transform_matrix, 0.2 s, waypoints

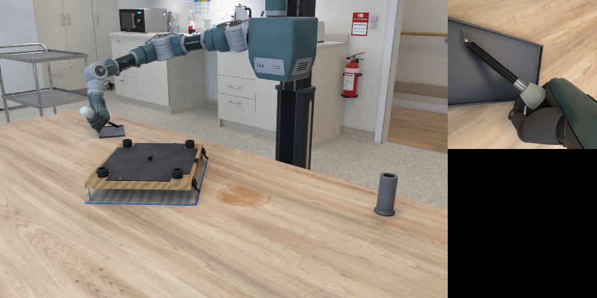R 570 -474 21, 51 -31 -81, -21 86 -46, 0, tips 35 65 102, 20 38 67, 5 37 67, -10 33 62, -22 32 59. Base. Camera 1328 961 472, -68 -66 -32, -69 72 -1
matrix: -0.836 -0.213 0.506 0.570 -0.405 0.861 -0.307 -0.474 -0.370 -0.462 -0.806 0.021; gripper: 0.000; thumb: 0.035 0.065 0.102; index: 0.020 0.038 0.067; middle: 0.005 0.037 0.067; ring: -0.010 0.033 0.062; little: -0.022 0.032 0.059
base: 0.000 0.000 0.000

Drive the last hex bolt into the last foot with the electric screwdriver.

matrix: -0.836 -0.213 0.506 0.567 -0.404 0.863 -0.305 -0.474 -0.371 -0.459 -0.807 0.028; thumb: 0.034 0.066 0.101; index: 0.020 0.046 0.057; middle: 0.005 0.045 0.061; ring: -0.011 0.042 0.055; little: -0.021 0.040 0.048
